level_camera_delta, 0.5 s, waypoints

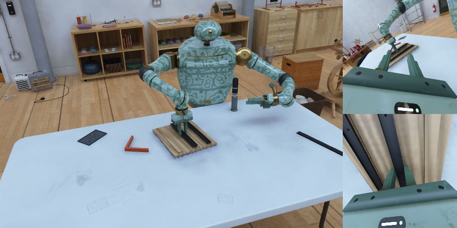R 19 842 1413, 2 100 1, -90 2 -43, 24. L 404 720 1514, -100 1 0, 1 64 77, 43. Base. Camera 893, -2 46 89, 100 5 0

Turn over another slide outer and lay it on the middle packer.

R501504501500500500477 L500500500500500500500 B500500500
